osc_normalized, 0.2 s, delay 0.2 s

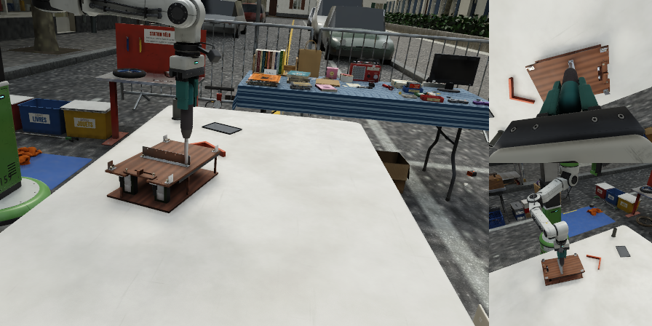R 786 -308 1017, 1 0 -100, -30 -95 0, 32. Base. Camera 1051 -1331 1266, -9 93 -36, 99 13 7

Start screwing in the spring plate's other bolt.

[0.004, 0.004, 0.006, 0.000, 0.000, 0.000, 1.00, 0.000, 0.000, 0.000]
